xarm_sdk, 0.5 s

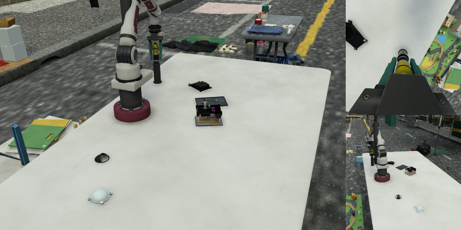R -61 377 903, 5 -14 -99, -94 -33 0, 39. Camera 815 -1242 1535, -39 79 -47, 91 42 -4
arm.set_servo_cartesian([-61.4, 377.3, 902.8, 179.9, -8.8, -70.7])
arm.set_gripper_position(410)

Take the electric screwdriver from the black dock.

arm.set_servo_cartesian([-60.9, 377.8, 909.9, 179.6, -9.9, -70.6])
arm.set_gripper_position(0)
